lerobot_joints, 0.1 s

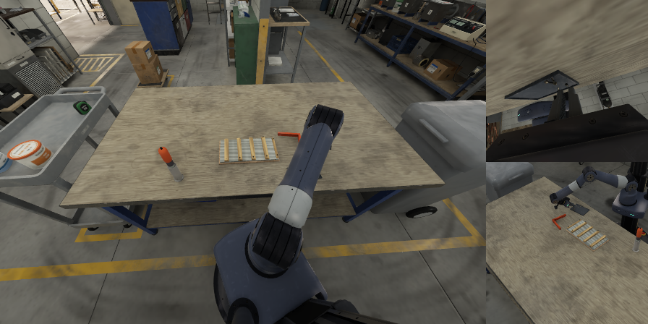R joints 53 73 44 -19 110 -22, 292 -413 38, -67 38 -64, -49 -87 0, 9. Torso joints 430. Base. Camera 8 120 688, 55 -25 -80, -42 -91 0
{"j1.pos": 52.7, "j2.pos": 72.9, "j3.pos": 43.9, "j4.pos": -18.6, "j5.pos": 109.8, "j6.pos": -22.0, "grip.pos": 9, "t1.pos": 430.0, "forward.pos": 0.0, "left.pos": 0.0, "turn_left.pos": 0.0}

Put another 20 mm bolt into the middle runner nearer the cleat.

{"j1.pos": 52.9, "j2.pos": 72.4, "j3.pos": 45.5, "j4.pos": -18.7, "j5.pos": 108.7, "j6.pos": -21.8, "grip.pos": 9, "t1.pos": 430.0, "forward.pos": -0.1, "left.pos": 0.0, "turn_left.pos": 0.0}
